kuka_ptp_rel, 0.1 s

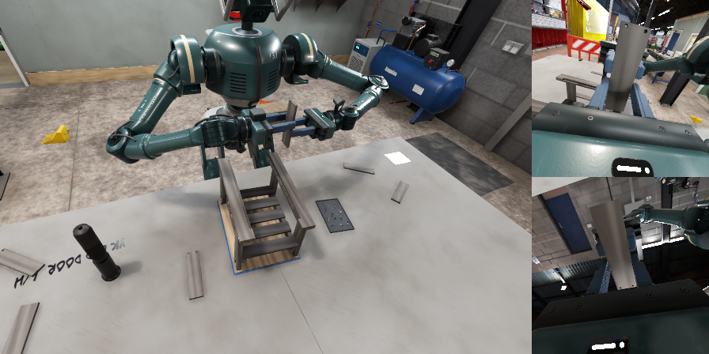R joints 44 45 -43 120 -54 39 -51, 384 -8 362, 0 100 1, -100 0 1, 37. L joints 70 57 -79 120 -13 27 -90, 384 10 333, 1 -100 -1, -100 -1 0, 37. Torso joints 385. Base. Camera 918 -358 735, -63 36 -69, 41 91 10

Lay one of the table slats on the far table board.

R: GRIP(31.4)
L: PTP_REL {A1 -0.04, A2 -0.01, A3 0.05, A4 0.00, A5 -0.07, A6 -0.08, A7 -0.15}
L: GRIP(58.4)
